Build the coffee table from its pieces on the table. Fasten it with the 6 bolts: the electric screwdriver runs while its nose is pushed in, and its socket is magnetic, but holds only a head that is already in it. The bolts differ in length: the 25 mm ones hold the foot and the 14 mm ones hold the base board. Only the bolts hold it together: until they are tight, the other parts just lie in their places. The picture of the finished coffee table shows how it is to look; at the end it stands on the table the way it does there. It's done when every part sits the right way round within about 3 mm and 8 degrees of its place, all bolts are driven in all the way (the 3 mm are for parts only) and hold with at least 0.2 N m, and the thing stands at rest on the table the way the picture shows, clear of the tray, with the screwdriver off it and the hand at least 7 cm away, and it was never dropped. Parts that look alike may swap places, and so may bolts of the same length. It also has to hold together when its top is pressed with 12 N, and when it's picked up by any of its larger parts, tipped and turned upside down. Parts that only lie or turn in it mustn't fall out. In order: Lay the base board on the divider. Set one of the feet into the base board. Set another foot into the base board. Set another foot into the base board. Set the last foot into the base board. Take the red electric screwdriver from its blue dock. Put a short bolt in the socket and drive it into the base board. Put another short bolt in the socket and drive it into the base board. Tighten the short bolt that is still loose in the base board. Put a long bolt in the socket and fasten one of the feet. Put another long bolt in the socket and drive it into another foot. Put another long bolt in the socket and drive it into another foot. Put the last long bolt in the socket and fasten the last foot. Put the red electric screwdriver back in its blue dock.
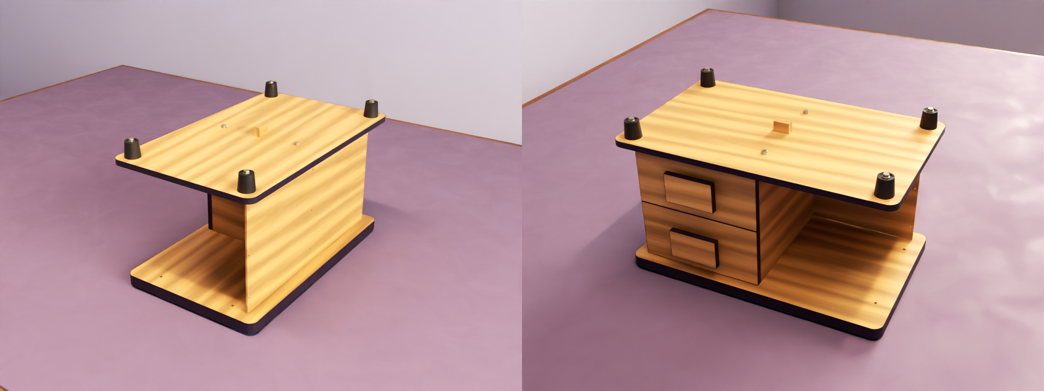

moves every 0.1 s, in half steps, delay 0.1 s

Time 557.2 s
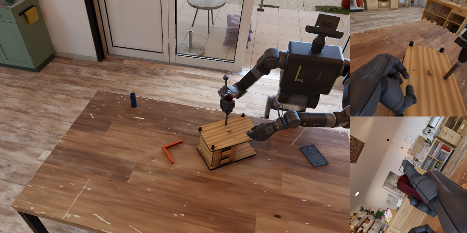C543 R579741527556470423418491444000t567596577i521534581m505528568r489527564l473538572e607799634 L599776515447567552571501571006t517468606i518438608m506456574r490459565l479461559e721749514

R505486503
R503490504
hold
R500494502
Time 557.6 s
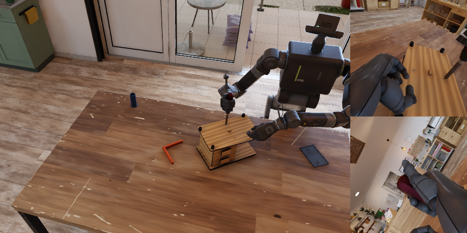C543 R579739527556470423418491444000t567596577i521534581m505528568r489527564l473538572e606799634 L600776515447567552571501571006t517468606i518438608m506456574r490459565l479461559e721749514

hold
hold
hold
hold
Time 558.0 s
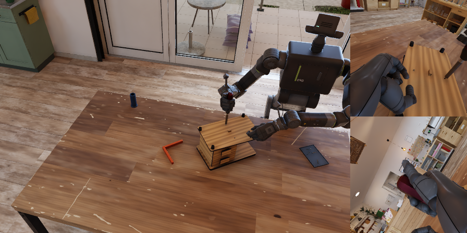C543 R579739527556469423418492444000t567596577i521534581m505528568r489527564l473538572e606799633 L600776515447567552571501571006t517468606i518438608m506456574r490459565l479461559e721749514

hold
hold
hold
hold
